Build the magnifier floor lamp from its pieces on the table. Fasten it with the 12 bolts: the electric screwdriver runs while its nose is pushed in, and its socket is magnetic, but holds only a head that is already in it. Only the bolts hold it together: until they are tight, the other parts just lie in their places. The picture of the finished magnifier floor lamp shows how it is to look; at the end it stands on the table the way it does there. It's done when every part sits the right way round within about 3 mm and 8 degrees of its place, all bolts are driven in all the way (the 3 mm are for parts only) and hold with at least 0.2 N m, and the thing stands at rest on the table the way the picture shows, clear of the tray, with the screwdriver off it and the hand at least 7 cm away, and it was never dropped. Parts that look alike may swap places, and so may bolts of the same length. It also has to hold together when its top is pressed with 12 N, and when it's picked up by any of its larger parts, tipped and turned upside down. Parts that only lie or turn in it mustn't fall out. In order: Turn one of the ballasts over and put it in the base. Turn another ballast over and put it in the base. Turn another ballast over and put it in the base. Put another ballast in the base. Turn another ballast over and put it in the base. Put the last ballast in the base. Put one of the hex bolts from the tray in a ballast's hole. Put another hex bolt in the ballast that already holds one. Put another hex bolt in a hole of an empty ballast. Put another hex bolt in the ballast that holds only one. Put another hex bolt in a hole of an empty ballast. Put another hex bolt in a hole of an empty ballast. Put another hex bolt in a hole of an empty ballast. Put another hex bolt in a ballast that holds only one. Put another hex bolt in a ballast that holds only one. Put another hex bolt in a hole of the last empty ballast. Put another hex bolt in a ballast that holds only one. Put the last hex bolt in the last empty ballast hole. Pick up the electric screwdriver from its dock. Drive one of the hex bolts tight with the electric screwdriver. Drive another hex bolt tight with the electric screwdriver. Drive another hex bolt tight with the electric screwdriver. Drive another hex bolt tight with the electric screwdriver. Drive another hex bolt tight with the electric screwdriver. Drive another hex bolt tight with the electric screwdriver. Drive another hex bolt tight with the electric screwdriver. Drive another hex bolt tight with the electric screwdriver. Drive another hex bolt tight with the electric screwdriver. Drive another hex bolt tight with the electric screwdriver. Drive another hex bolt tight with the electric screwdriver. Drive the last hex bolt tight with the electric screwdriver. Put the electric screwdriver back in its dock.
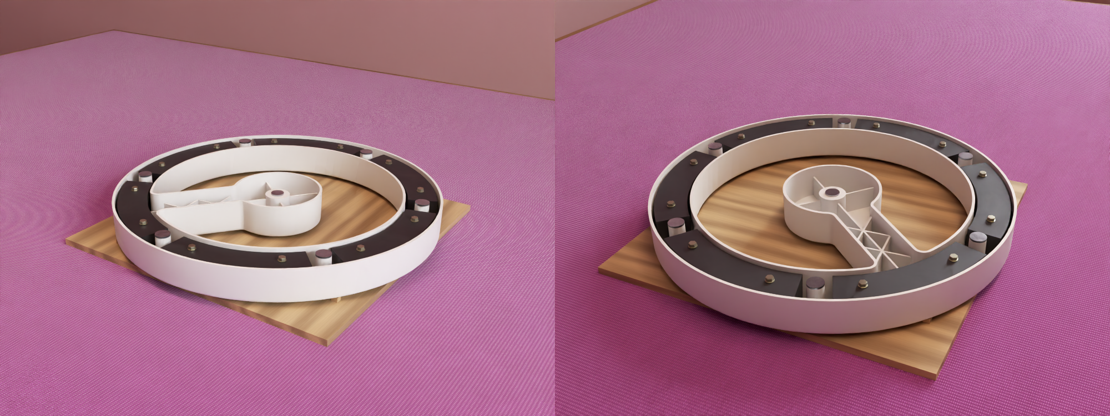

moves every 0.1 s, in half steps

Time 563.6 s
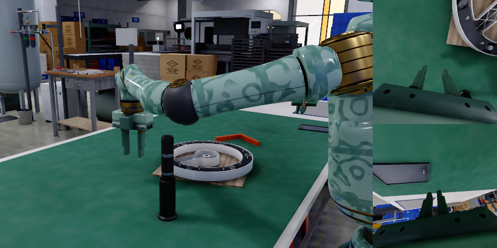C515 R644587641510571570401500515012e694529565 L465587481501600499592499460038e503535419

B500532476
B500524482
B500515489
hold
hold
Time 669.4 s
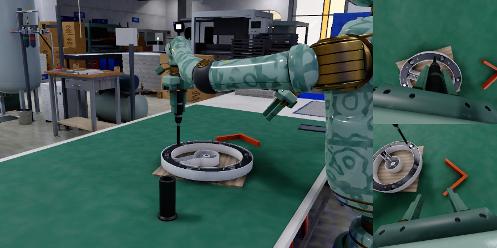C515 R582577563436577503505500600060e685557573 L497567540500600500575500567029e519528473

hold
hold
hold
hold
hold
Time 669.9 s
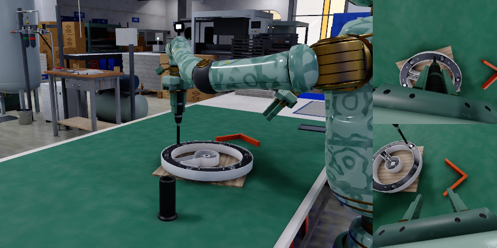C515 R582577563436577503505500600060e685557573 L497567540500600500574500567029e519528473

hold
hold
hold
hold
hold
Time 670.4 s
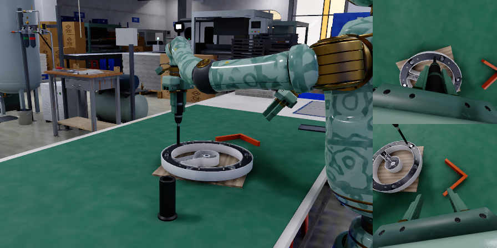C515 R582577563436577503505500600060e685557573 L497567540500600500574500567029e519528473

L500506498
L500508498
hold
hold
L500506498
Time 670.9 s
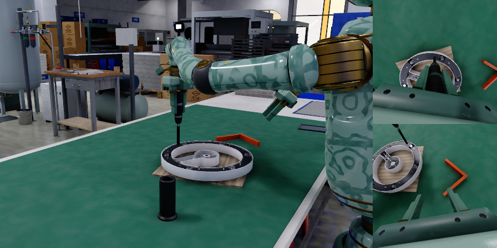C515 R582577563436577503505500600060e685556573 L497567540500600500574500567029e519528473

hold
hold
hold
L500506498
L500508498
